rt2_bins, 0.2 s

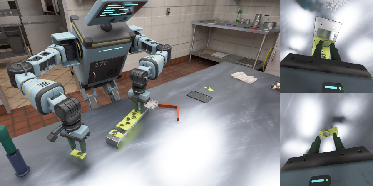R 580 -399 40, 0 0 -100, -84 -55 0, 42. L 531 -40 57, -1 1 -100, 91 41 0, 26. Base. Camera 1144 -490 601, -70 52 -49, 60 80 0

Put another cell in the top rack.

0 128 128 128 128 128 128 158 128 127 128 128 128 126 210 128 128 128
